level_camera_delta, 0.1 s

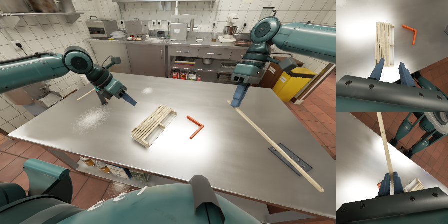R 241 241 315, -16 94 -31, -80 -30 -52, 10. L -159 281 382, 42 87 27, 71 -12 -69, 40. Base. Head 14 42. Camera 556, 0 67 74, 100 0 0

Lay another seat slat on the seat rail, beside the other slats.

R475480515508496530490 L536509486496515476500 B500500500 E499500
